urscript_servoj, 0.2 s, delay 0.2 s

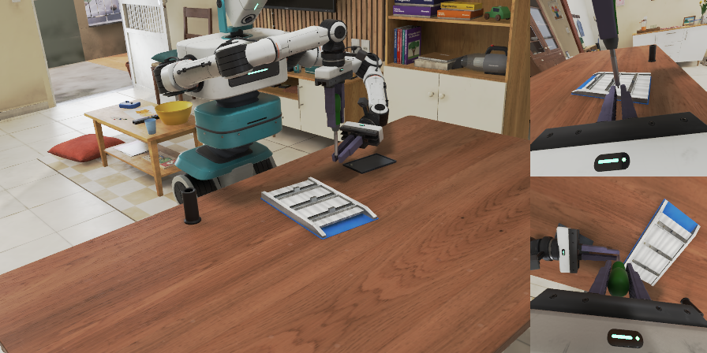R joints 105 0 -87 79 -76 95 -112, 421 70 205, 1 0 -100, 21 -98 0, 35. L joints 46 66 -75 110 158 -32 77, 418 81 88, 20 -95 -23, -98 -20 1, 11. Torso joints 282. Base. Camera 1553 -1097 722, -73 57 -39, 64 77 -7
servoj([1.8384, 0.0009, -1.5198, 1.3786, -1.3209, 1.6663, -1.9547]) # right
rq_move(186) # right
servoj([0.7991, 1.1503, -1.3128, 1.9155, 2.7624, -0.5532, 1.3483]) # left
rq_move(234) # left
set_torso([0.282])
set_base([0.000, 0.000, 0.0000])

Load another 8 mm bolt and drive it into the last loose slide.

servoj([1.8660, -0.0047, -1.4978, 1.3561, -1.2998, 1.6957, -1.9626]) # right
rq_move(255) # right
set_base([0.000, 0.000, -0.0001])
